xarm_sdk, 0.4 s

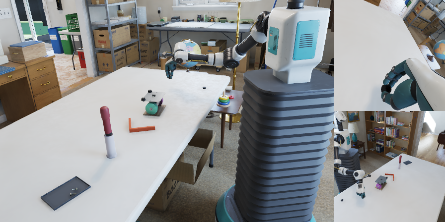R 462 -623 113, 6 3 -100, 35 -94 0, 14, tips 15 31 124, 23 58 125, 6 61 126, -10 43 56, -22 42 51. Base. Camera 646 1118 682, -8 -90 -43, -99 11 -4
arm.set_servo_cartesian([462.5, -623.1, 113.0, -179.8, -3.8, 20.3])
arm.set_gripper_position(126)
arm.move_thumb(14.8, 30.5, 124.2)
arm.move_index(23.3, 58.3, 124.9)
arm.move_middle(5.8, 61.2, 125.7)
arm.move_ring(-10.1, 42.9, 55.8)
arm.move_little(-21.7, 41.7, 50.9)
base.move(0.0, 0.0, 0.0)

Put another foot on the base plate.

arm.set_servo_cartesian([520.1, -549.1, 141.3, -181.0, -3.1, 40.9])
arm.set_gripper_position(4)
arm.move_thumb(15.4, 38.1, 122.0)
arm.move_index(23.5, 56.0, 124.0)
arm.move_middle(6.1, 56.1, 123.4)
arm.move_ring(-10.6, 42.5, 56.0)
arm.move_little(-21.3, 41.7, 51.0)
